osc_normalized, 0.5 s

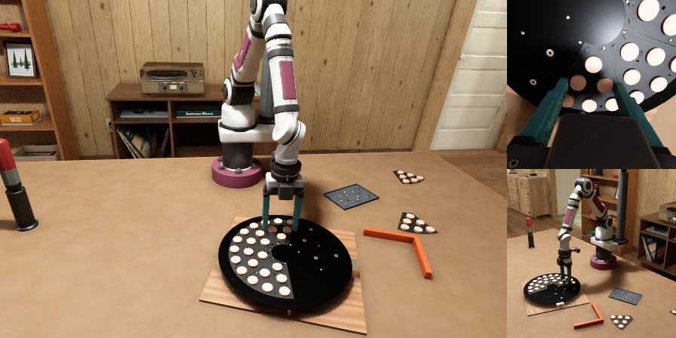R 338 68 43, 1 0 -100, -10 -100 0, 61. Camera 951 -117 520, -88 16 -46, 16 99 4

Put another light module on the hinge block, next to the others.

[-0.036, 0.076, 0.191, -0.006, 0.026, -0.028, -0.63]
